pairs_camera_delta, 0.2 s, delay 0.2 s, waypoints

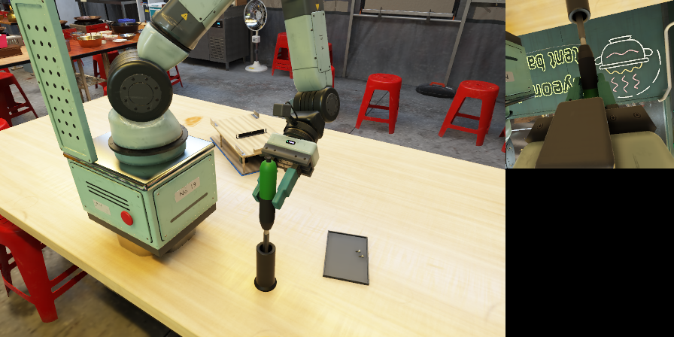R 29 52 614, -46 81 -36, 85 27 -46, 30. Camera 579, -1 -86 -51

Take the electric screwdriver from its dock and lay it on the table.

position x=+5 y=-43 z=-26 rotation rx=-0.2 ry=-0.1 rz=+0.2 grip=-30
